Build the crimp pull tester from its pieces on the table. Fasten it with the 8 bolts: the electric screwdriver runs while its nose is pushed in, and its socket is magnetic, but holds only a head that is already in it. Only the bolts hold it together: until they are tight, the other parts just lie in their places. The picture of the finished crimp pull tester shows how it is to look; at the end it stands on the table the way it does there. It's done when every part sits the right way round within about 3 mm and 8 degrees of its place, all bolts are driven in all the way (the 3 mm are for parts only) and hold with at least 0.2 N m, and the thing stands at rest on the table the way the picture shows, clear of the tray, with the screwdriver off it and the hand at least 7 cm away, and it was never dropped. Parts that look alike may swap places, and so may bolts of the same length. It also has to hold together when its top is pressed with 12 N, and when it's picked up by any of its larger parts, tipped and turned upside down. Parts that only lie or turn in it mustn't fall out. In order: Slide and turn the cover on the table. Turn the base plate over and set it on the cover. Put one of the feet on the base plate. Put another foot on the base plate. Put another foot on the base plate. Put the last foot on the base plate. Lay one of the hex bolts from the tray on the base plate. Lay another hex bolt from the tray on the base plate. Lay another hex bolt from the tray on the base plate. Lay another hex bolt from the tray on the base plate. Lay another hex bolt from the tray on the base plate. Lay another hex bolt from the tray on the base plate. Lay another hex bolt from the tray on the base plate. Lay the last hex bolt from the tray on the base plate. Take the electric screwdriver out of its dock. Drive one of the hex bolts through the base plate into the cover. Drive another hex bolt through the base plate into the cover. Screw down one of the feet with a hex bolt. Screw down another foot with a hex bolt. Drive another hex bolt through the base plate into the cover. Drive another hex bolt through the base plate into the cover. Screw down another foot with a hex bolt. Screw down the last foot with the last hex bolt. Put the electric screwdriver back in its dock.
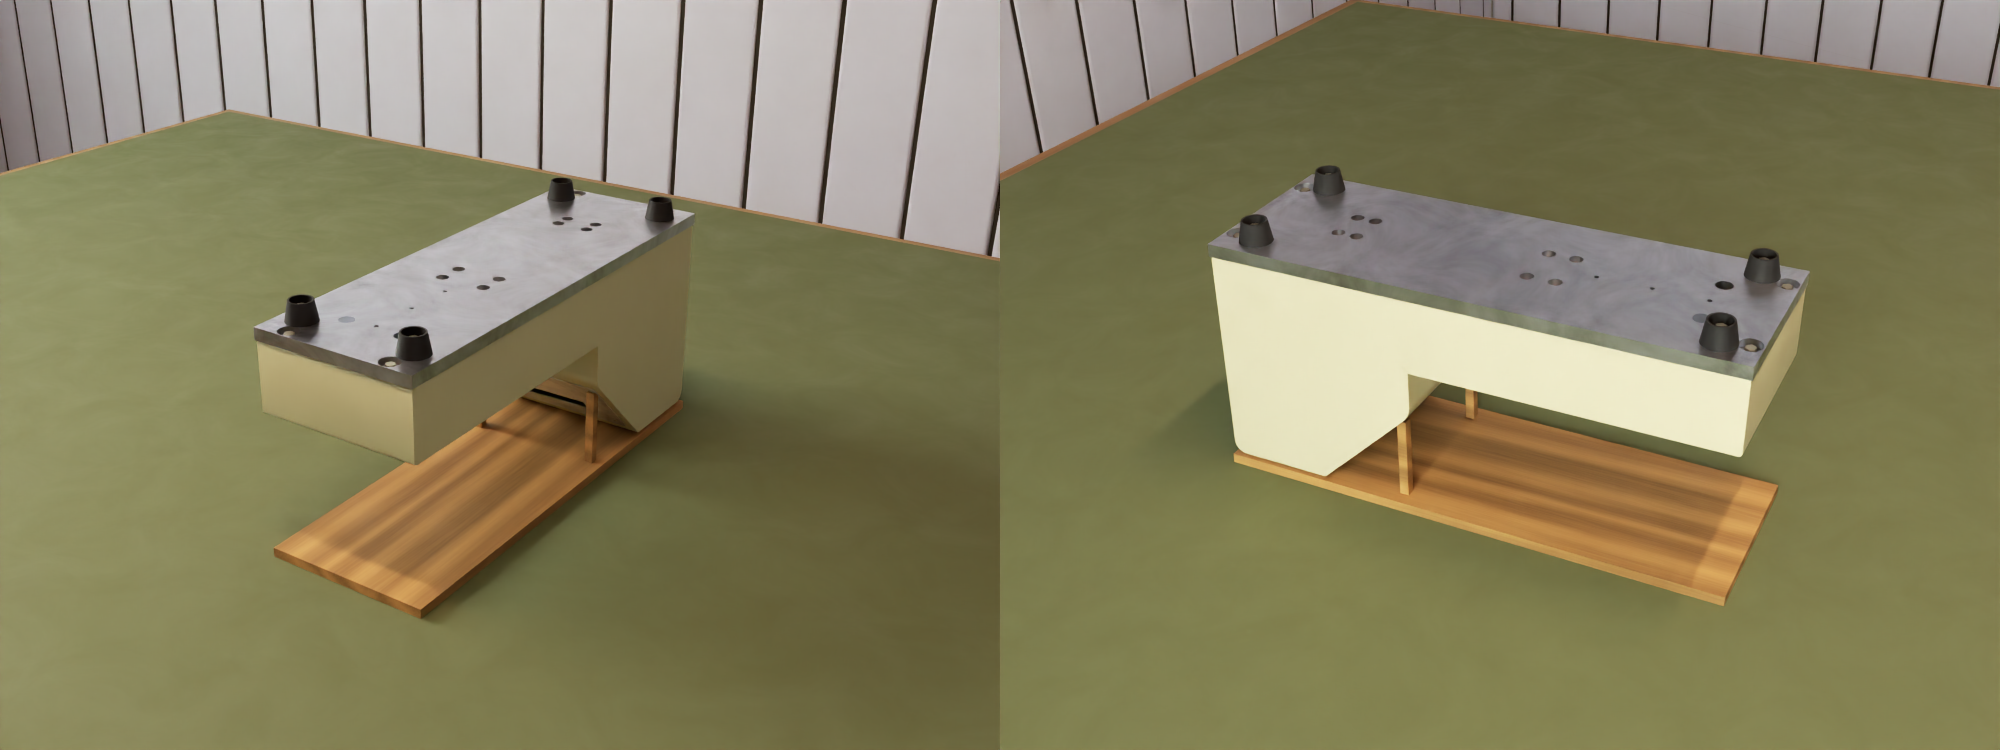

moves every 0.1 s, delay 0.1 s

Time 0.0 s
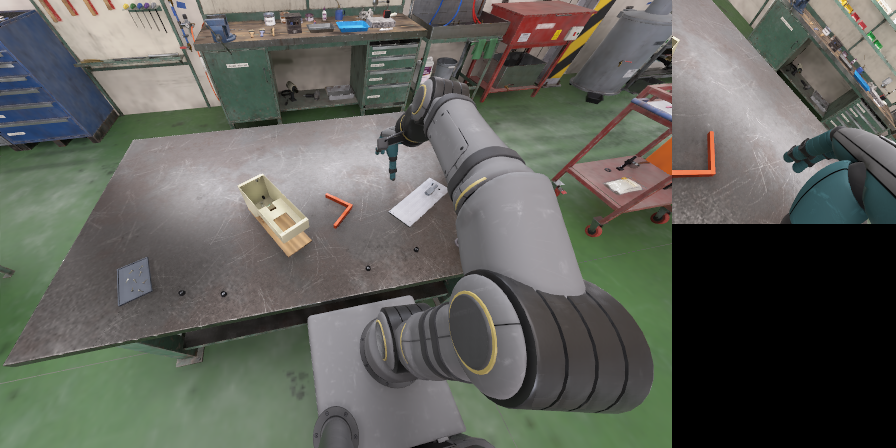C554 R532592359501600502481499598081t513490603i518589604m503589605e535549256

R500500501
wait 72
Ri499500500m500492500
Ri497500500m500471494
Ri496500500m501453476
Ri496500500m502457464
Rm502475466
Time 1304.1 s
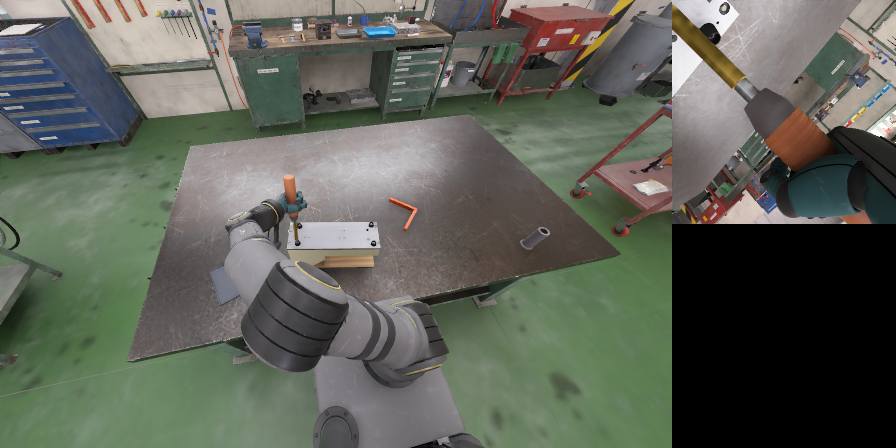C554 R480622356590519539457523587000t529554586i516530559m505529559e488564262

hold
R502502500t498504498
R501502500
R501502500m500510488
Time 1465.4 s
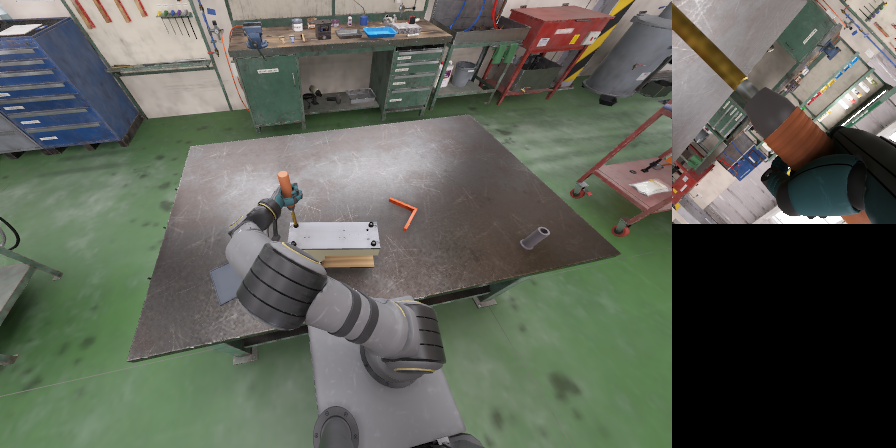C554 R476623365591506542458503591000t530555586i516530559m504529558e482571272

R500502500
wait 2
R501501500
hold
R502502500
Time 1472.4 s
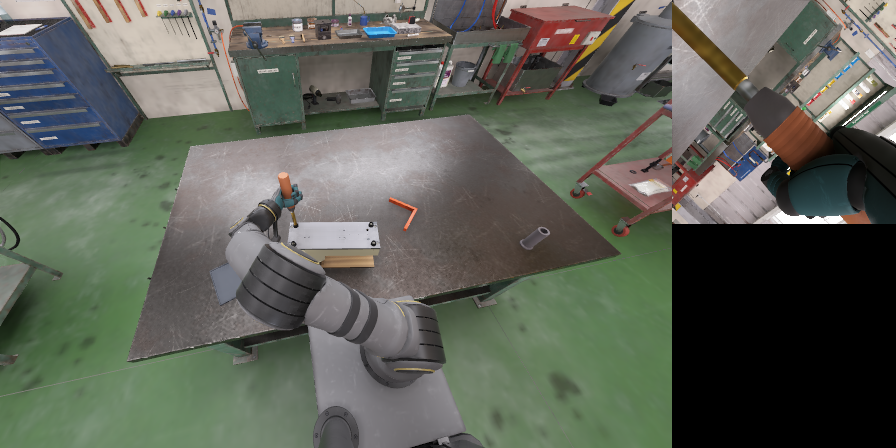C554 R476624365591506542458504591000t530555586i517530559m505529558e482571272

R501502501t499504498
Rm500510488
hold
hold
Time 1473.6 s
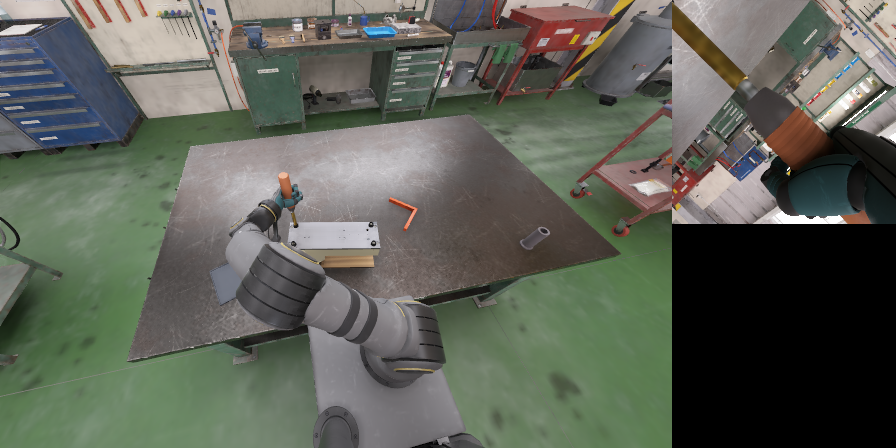C554 R476624365591506542458503591000t530555586i516530559m505529558e482571272

Rt499504497
R500502501
hold
hold
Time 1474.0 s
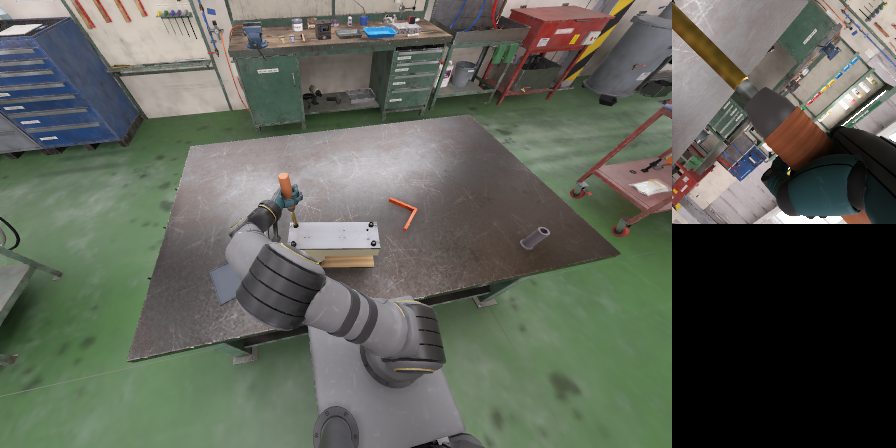C554 R476624365591506542458503591000t530555585i516530559m505529558e482571272

R501502501m500510488
hold
hold
hold
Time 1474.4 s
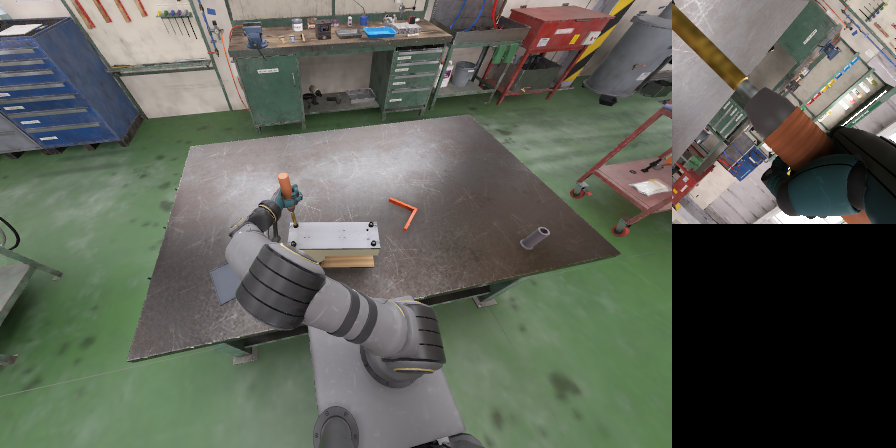C554 R476624365591506542458503591000t530555585i516530559m504529558e482571272

hold
Ri502508487
hold
hold
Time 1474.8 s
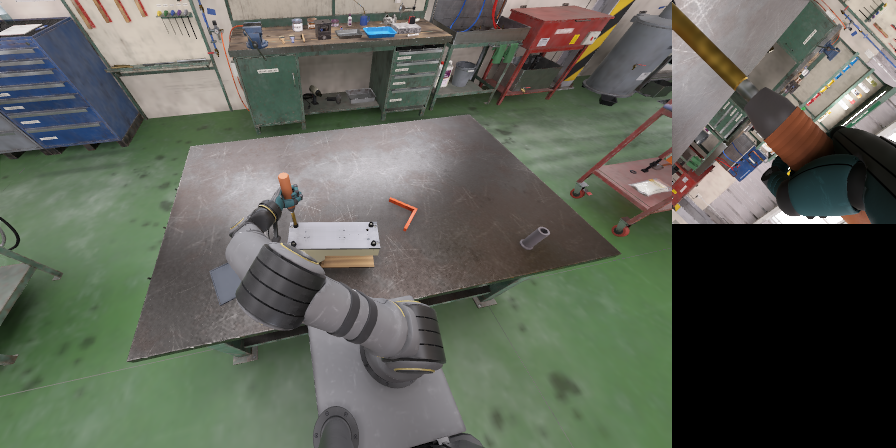C554 R476624365590506542458503590000t530555585i516530560m504530559e482571272

Rt499503498
hold
R501503501
hold
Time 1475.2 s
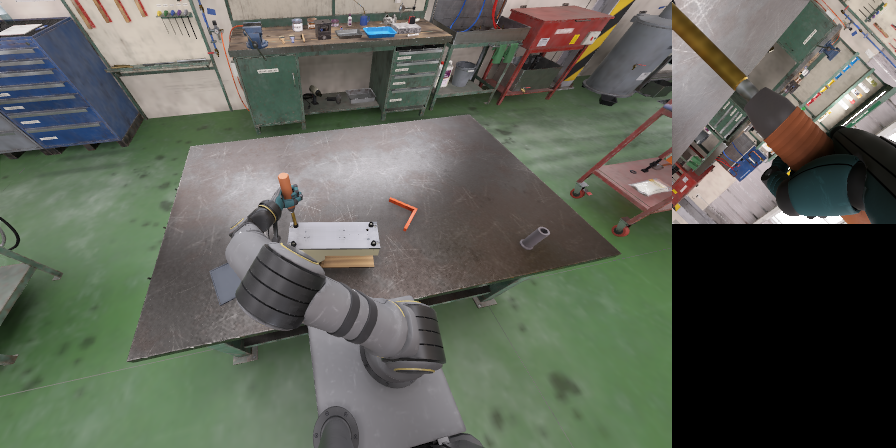C554 R476624365591506542458503591000t530555585i517530559m504530558e482571272

R501502501
hold
hold
hold
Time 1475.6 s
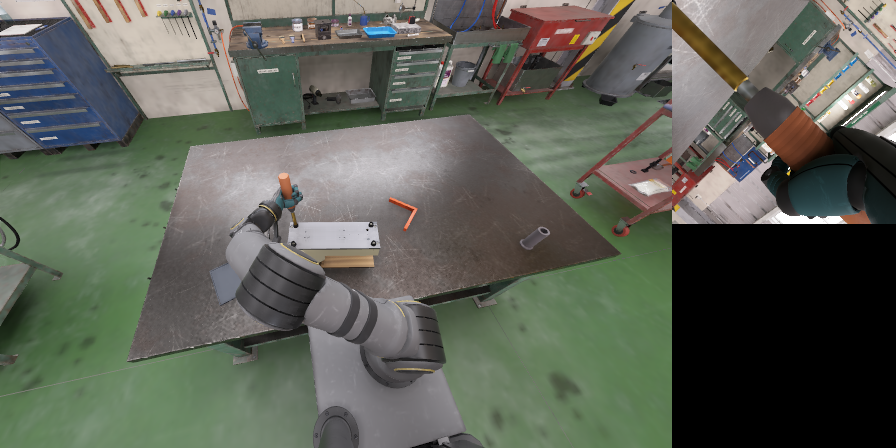C554 R476624365590506542458503590000t530555585i517530559m504530558e482571272

hold
hold
hold
hold
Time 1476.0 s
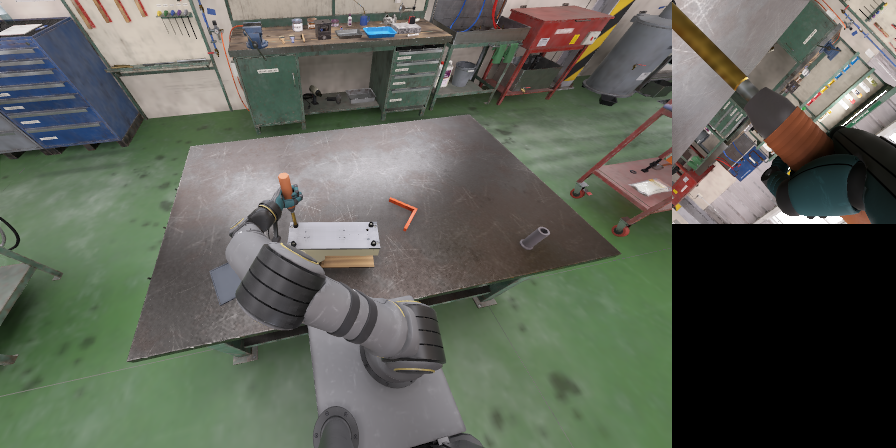C554 R476624365591506542458503591000t530555585i517530559m504530558e482571272

hold
Rt498504498
Re502499507
R500499500
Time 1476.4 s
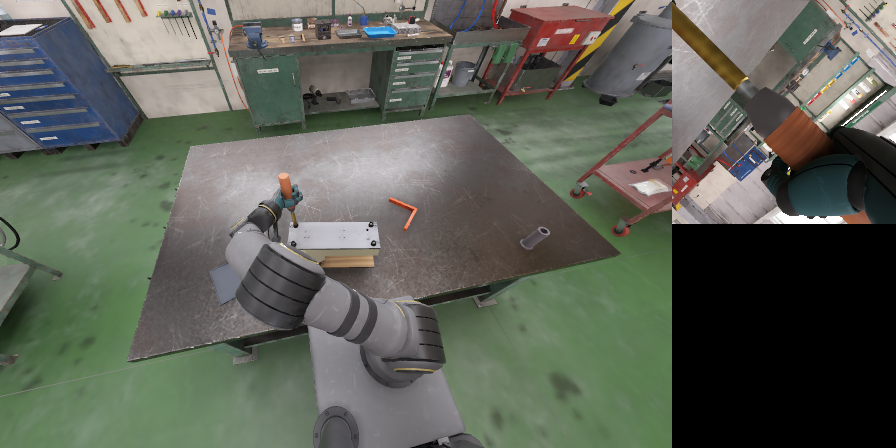C554 R476624365591506542458503591000t530555585i517530559m504530558e482571273

R500494500
R500488500
R500482501
R501479501t499504498
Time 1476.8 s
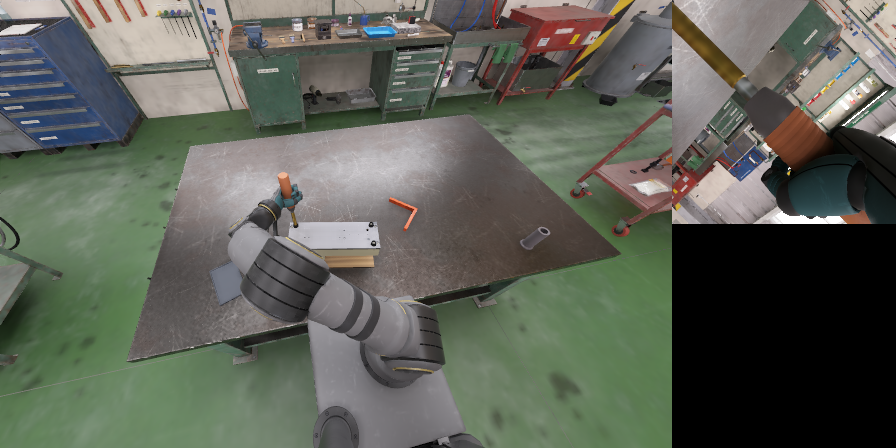C554 R476622365591505542458504591000t530555585i517530559m505530558e484569273

R501480501
R501486501
hold
hold
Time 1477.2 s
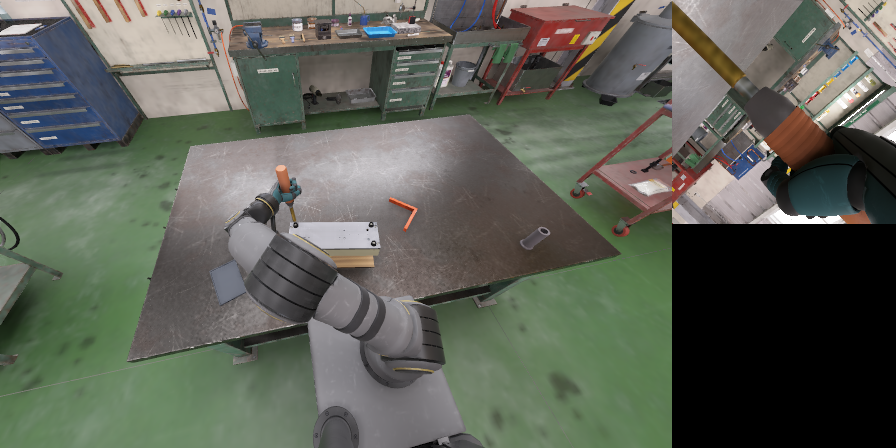C554 R476617365591505542458504591000t530555586i517530559m505530558e486567273

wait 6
Ri501508486
hold
hold
hold
R501499500
hold
hold
hold
Ri502508486
hold
hold
hold
